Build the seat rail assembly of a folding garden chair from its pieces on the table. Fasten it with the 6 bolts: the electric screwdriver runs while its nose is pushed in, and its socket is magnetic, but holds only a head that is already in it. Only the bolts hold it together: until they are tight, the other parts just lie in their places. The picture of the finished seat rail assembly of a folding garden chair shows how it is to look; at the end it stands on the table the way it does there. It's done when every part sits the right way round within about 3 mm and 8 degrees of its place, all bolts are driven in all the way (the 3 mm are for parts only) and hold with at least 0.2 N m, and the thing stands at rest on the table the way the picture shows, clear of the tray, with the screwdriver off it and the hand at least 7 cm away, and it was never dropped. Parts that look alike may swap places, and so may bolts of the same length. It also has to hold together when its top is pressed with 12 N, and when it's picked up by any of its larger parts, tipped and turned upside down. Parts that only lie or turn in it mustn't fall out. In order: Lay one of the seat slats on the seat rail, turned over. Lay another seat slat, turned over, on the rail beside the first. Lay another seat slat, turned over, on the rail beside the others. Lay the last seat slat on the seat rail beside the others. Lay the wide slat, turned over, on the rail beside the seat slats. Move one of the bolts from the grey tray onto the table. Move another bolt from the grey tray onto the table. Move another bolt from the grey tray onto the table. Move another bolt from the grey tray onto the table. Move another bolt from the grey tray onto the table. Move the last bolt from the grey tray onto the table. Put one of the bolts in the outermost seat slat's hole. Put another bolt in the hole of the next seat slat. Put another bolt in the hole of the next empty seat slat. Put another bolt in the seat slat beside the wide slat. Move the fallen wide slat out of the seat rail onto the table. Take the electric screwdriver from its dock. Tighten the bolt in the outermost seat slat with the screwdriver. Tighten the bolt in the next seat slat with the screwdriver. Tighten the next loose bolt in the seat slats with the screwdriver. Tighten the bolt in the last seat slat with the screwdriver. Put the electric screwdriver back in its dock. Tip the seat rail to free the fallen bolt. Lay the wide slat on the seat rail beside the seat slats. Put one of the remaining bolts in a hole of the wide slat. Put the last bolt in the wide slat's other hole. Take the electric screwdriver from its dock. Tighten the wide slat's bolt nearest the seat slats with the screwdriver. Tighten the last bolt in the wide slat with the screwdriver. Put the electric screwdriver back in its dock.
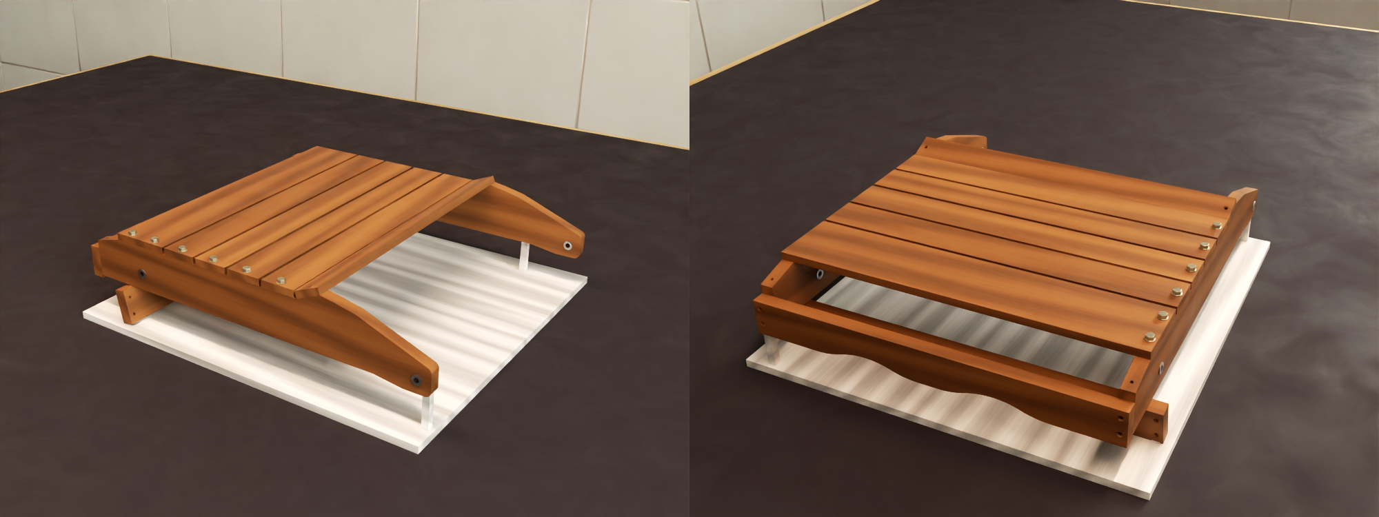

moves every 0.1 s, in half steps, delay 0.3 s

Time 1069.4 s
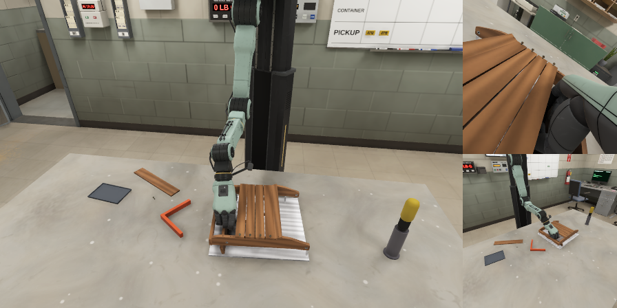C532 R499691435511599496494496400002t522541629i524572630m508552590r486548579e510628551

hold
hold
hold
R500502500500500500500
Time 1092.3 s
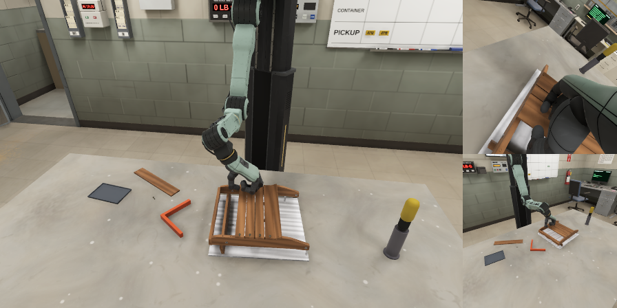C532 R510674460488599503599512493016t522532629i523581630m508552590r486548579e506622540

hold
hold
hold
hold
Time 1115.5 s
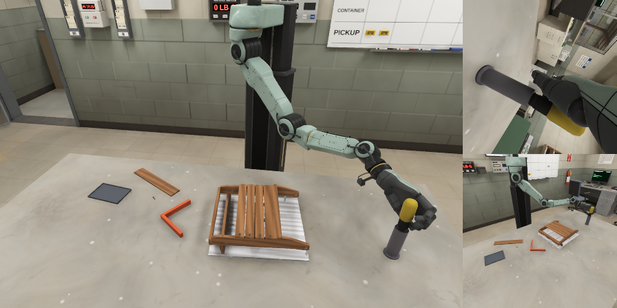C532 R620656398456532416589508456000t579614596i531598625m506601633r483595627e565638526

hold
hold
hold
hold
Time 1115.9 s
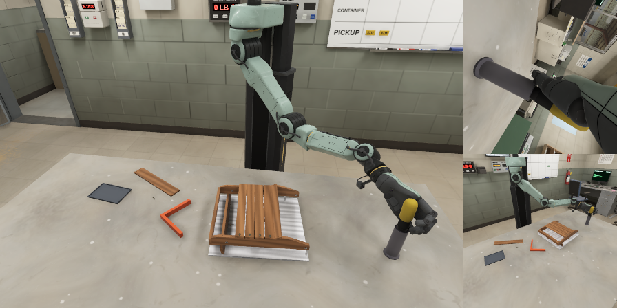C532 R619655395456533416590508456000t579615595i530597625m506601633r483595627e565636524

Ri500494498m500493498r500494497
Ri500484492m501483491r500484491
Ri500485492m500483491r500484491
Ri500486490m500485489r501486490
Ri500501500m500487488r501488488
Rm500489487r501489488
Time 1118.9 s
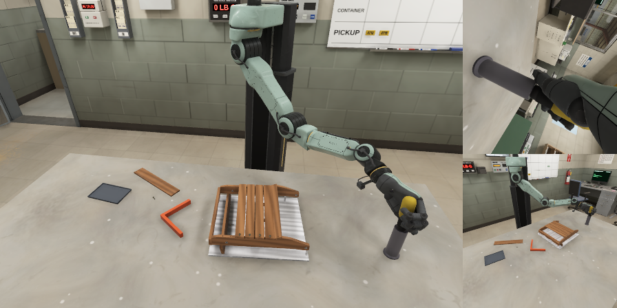C532 R618655394456533416589508456000t579616594i530574613m506565607r484557596e565636523

hold
Ri500497497m500498496r500499496
hold
hold
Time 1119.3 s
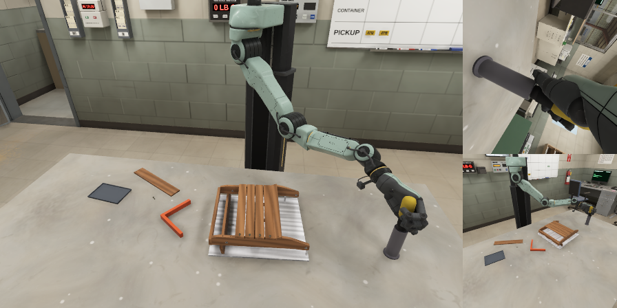C532 R618655394456533416589508456000t579616594i529573613m506565607r485556596e565636523

Ri500497496m500498495r500499496
hold
hold
Ri500497497m500498495r500499496
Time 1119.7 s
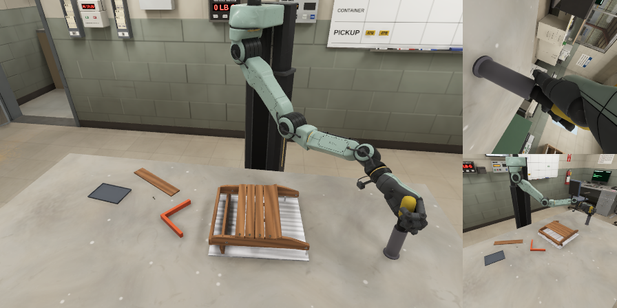C532 R618655394456533416589508456000t579616594i529572613m506564606r485556595e565636523

hold
hold
Ri501497497m500498495r500499496
hold
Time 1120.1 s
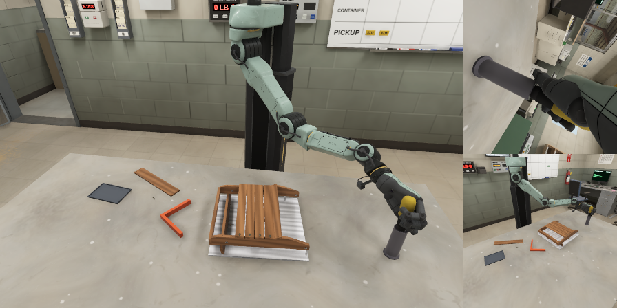C532 R618655394456533416589508456000t579616594i528571612m506563606r485555595e565636523

Ri500497496
Rm500498495r500499496
Ri500497496
hold
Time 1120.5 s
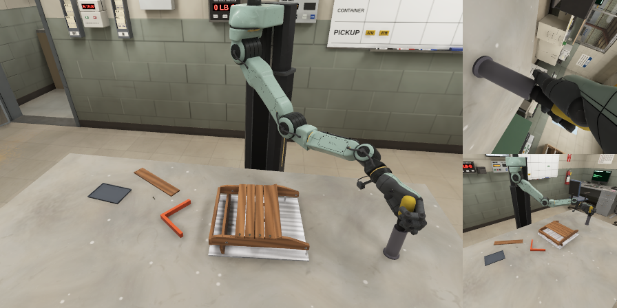C532 R618655394456533416589508456000t579616594i529570612m506562605r485553594e565636523

Ri500497496r500499496
R499498504m500498495
R499484504r500500495
R499458504i500497496r500500495
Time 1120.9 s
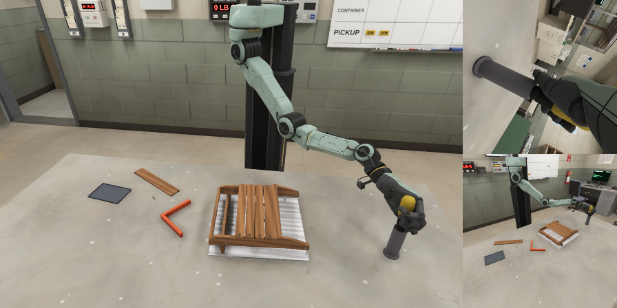C532 R618655394456533416589508456000t579616594i529569612m506561605r485552593e565636523

R501426506m500498495
R502404504i500497497r499500496
R502398501i500497497m500498496
R498400499m500498495r500500496
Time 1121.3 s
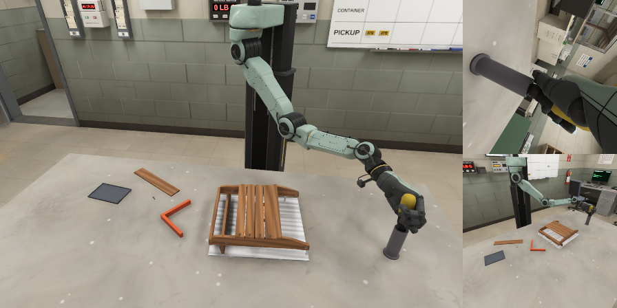C532 R618652394456532416589508456000t579615595i529567609m506559603r485551592e565636523

R493402499i500497497r500500496
R474416500502502497500r500500496
R440456498507502498500i500497497m500499495r500500496
R410492494507500498500i500498497m500499495r500500495
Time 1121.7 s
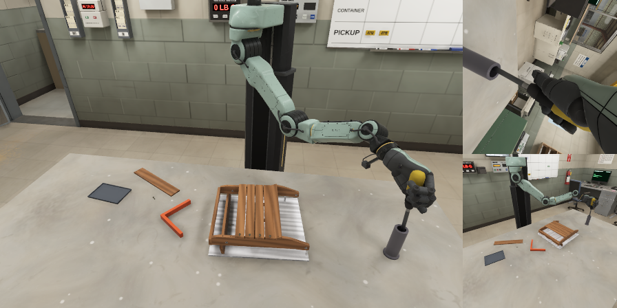C532 R618633395457532416590508457000t579615595i529565608m507557602r485550591e566632521

R399508491508500496500i500498497m500499495
R397512492508500496500i500498497m500499495r500500495
R398512493510502497500i500498497m500499495
R400514494510502497500i500498497m500499495
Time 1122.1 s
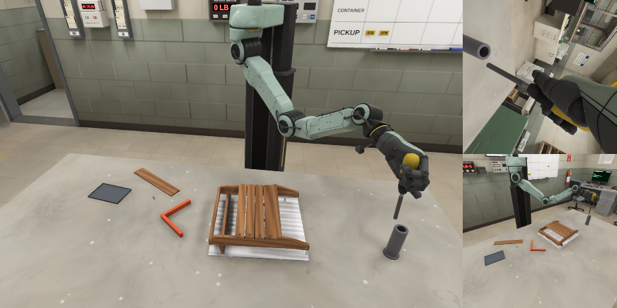C532 R607620394457535417590508457000t579615595i529562607m507556601r485548590e562633518

R398514493508502496500i500498497m500499495r499500495
R398514493508500496500i500498496
R400514494510500497500i500498496m500499495
R400512494510502497500i500498496m500499495r500500495
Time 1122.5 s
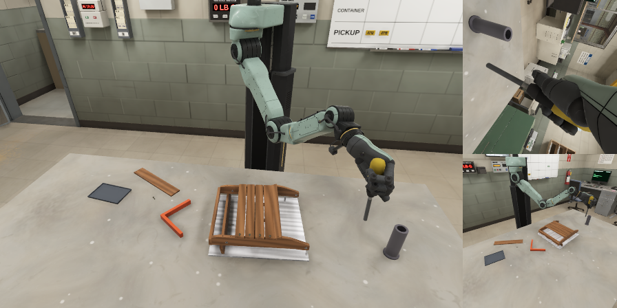C532 R587622393458541419590509458000t579615595i529561606m507555600r485547589e550638517

R401512493510502497500
R402512491510500497500i500498496m500499495
R402510491508500496500r500501495
R401510493508502496500i500498496m500499495
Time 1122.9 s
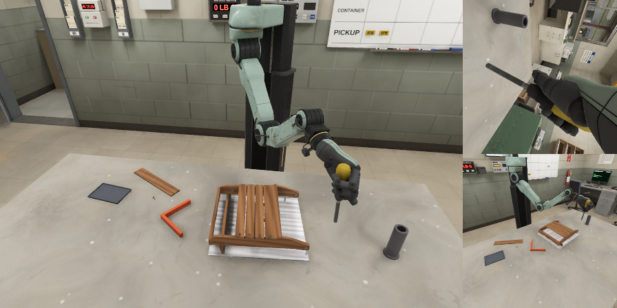C532 R565626392459546421591510459000t579615595i529559605m507553599r485546588e538642516

R403508494510502497500r499501495
R408508493508500499500i500498496m500499495r499501495
R420508495507500498500
R434506496507500498500i500498496m500499495r500501495
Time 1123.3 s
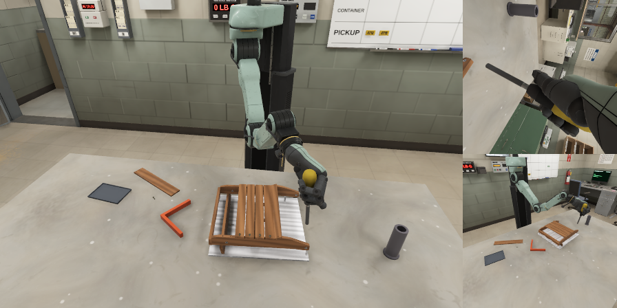C532 R540630390460552425591510459000t579615595i528558604m507552598r486545586e526642514

R456502498505500497500m500499495
R477502500504502498500i500498496
R492500501m500500494r499501495
Ri500498496m500500494
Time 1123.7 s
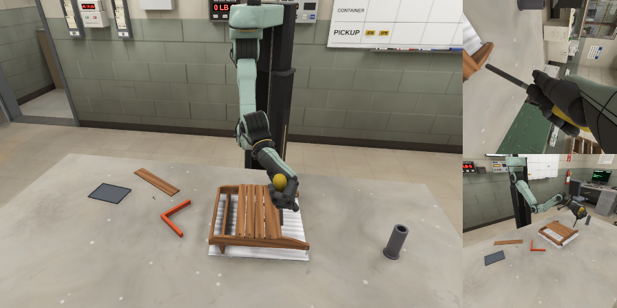C532 R524632388461556427591511460000t579615595i528557603m507550597r485544585e517641512

Rr499501495
Ri500498496m500500494
Rr500501495
Ri500498496m500500494
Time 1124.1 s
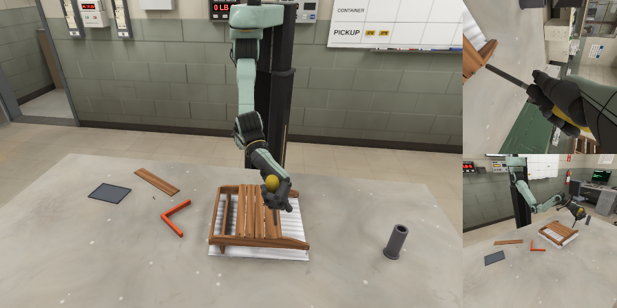C532 R519632388461558428591511460000t579615595i528555602m507549596r485542584e515640511

Rr499501495
Ri500498496m499500494r499501495
hold
Ri500498496r499502495
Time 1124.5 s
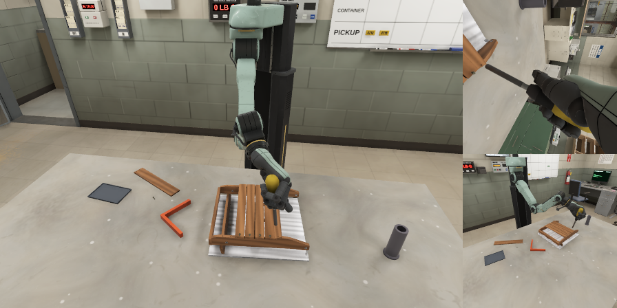C532 R519632388461558428591511460000t579615595i528554601m507548595r486541583e515640511

Rm500500494r499502495
Ri500498496
Rr499502495
Ri500498496m500500494r499502495
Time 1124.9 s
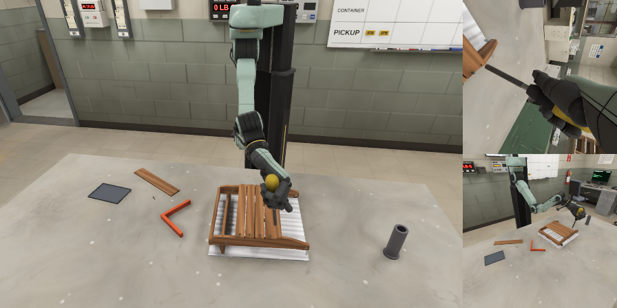C532 R519632388461558428591511460000t579615595i528553600m507547594r486540582e515640511

hold
Ri500498496r499502495
Rr499502495
Ri500498496m500500494
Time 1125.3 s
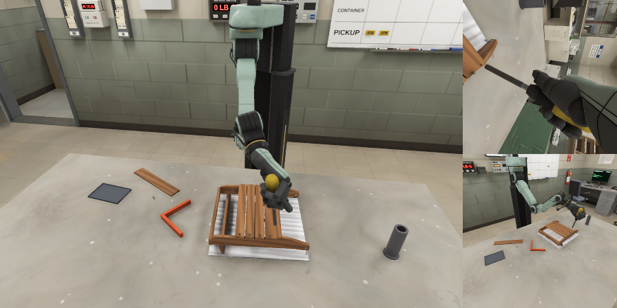C532 R519632388461558428591511460000t579615595i528551599m507546593r485540581e515640511

Rr499502494
Ri500499496
Ri500499496m499500494
hold
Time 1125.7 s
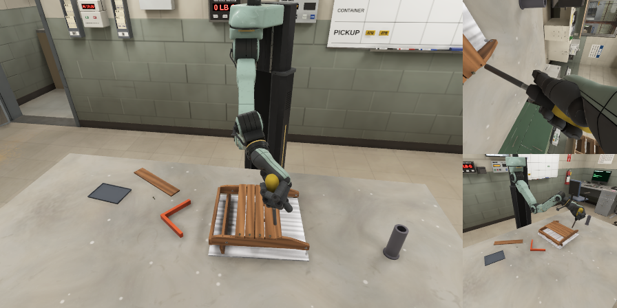C532 R519632388461558428591511460000t579615595i528550598m507545592r486539580e515640511

Ri500499496
Ri500499496m500501494r499502494
hold
Ri500499496m500501494
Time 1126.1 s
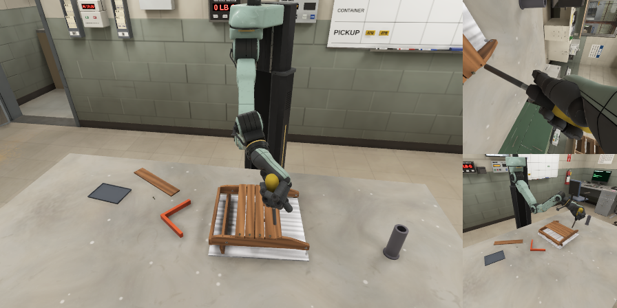C532 R519632388461558428591511460000t579615595i528549597m507545591r486539579e515640511

Ri500499496
Rm500501494
Ri500499496r499502494
hold
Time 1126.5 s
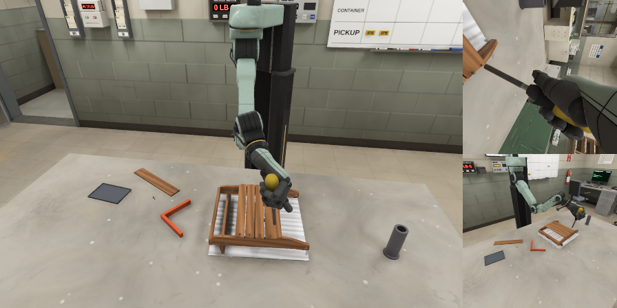C532 R519632388461558428591511460000t579615595i528548596m507544591r486538578e515640511

Ri500499496m499501494
Ri500499496
hold
Ri500499496m500501494r499502494
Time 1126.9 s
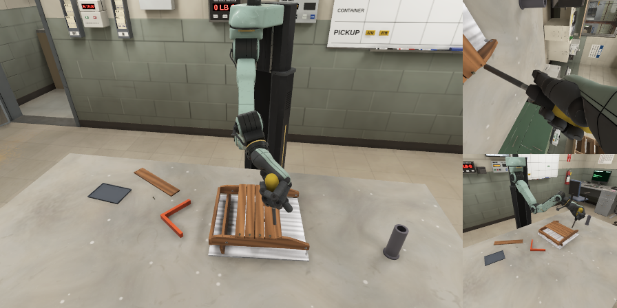C532 R519632388461558428591511460000t579615595i528547595m507543590r486537578e515640511

R502500504496498502500
R503502510489498507500i500499496
R504506514482500513500i500499496m499501494
R505508517473500517500r499503494
